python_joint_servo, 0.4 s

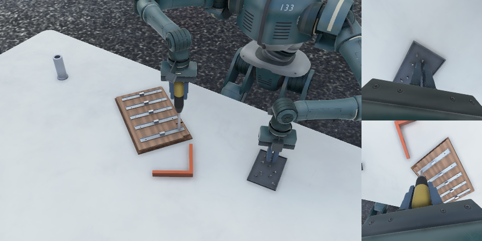R joints 96 33 -91 92 -84 93 29, 488 -133 941, -1 0 -100, 50 -87 -1, 33. L joints 64 47 -76 104 -108 89 -101, 440 204 790, 0 0 -100, -39 92 0, 7. Torso joints 330. Base. Camera 1266 364 1692, -62 -39 -68, -54 84 1
right.servo_j([1.679, 0.572, -1.584, 1.607, -1.475, 1.616, 0.509])
right.gripper.move(0.033)
left.servo_j([1.111, 0.817, -1.325, 1.823, -1.891, 1.553, -1.769])
left.gripper.move(0.007)
torso.move(0.330)
base.move(0.000, 0.000, 0.000)

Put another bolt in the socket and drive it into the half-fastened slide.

right.servo_j([1.673, 0.576, -1.587, 1.617, -1.487, 1.605, 0.514])
right.gripper.move(0.000)
left.servo_j([1.111, 0.813, -1.334, 1.822, -1.900, 1.545, -1.817])
left.gripper.move(0.008)
